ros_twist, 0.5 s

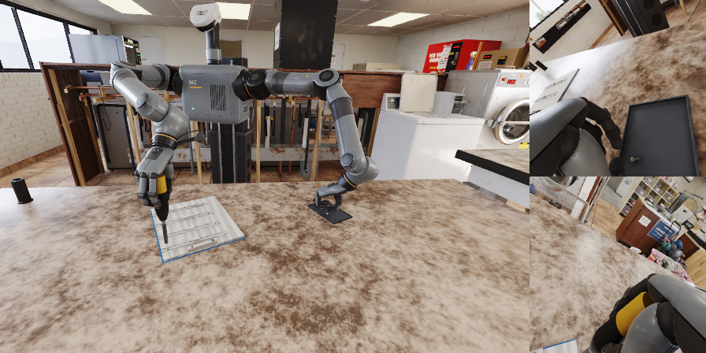R 659 117 934, 4 2 -100, 100 -3 4, 27, tips 17 27 123, 26 71 125, 6 70 124, -14 42 56. L 323 553 783, 0 0 -100, 15 99 0, 1, tips 17 -33 107, 25 -59 109, 6 -44 75, -13 -40 66. Base. Camera 1150 526 1245, -90 -23 -38, -26 97 2

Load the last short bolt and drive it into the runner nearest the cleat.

right_twist: {linear: {x: 0.000, y: 0.000, z: 0.000}, angular: {x: 0.00, y: 0.00, z: 0.00}}
right_gripper: {position: 0.011}
right_thumb: {thumb_x: 0.000, thumb_y: 0.000, thumb_z: 0.000}
right_index: {index_x: 0.000, index_y: 0.000, index_z: 0.000}
right_middle: {middle_x: 0.000, middle_y: 0.000, middle_z: 0.000}
right_ring: {ring_x: 0.000, ring_y: 0.000, ring_z: 0.000}
left_twist: {linear: {x: 0.000, y: 0.000, z: 0.000}, angular: {x: 0.00, y: 0.00, z: 0.00}}
left_gripper: {position: 0.001}
left_thumb: {thumb_x: 0.000, thumb_y: 0.000, thumb_z: 0.000}
left_index: {index_x: 0.000, index_y: 0.000, index_z: 0.000}
left_middle: {middle_x: 0.000, middle_y: 0.000, middle_z: 0.000}
left_ring: {ring_x: 0.000, ring_y: 0.000, ring_z: 0.000}
cmd_vel: {linear: {x: 0.000, y: 0.000}, angular: {z: 0.000}}
